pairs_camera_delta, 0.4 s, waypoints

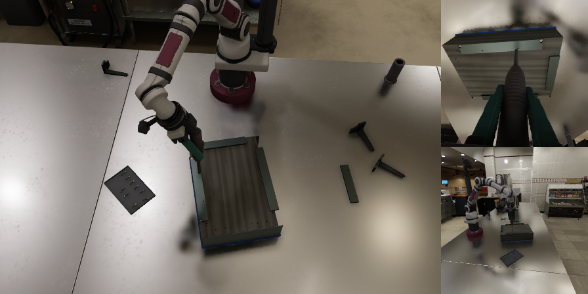R -57 5 1049, 40 51 76, 1 -83 55, 32. Camera 1108, 0 -54 -84

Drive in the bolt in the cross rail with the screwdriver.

position x=+1 y=+0 z=+3 rotation rx=+1.0 ry=+0.2 rz=-0.1 grip=-32
